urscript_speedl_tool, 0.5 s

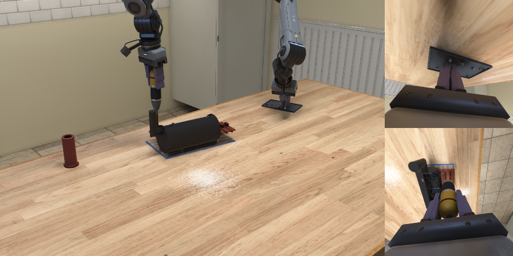R -124 429 1446, 9 99 8, -64 0 77, 36. L 388 620 1791, 22 84 49, -92 1 40, 8. Base. Camera 647, 0 38 93, 100 1 0

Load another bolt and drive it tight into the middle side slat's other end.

speedl(in_tool([0.005, -0.001, 0.001, 0.00, 0.00, 0.00]), a=5) # right
rq_move(255) # right
speedl(in_tool([0.008, 0.000, 0.015, 0.00, 0.00, 0.00]), a=5) # left
rq_move(255) # left
set_base([0.000, 0.000, 0.000])
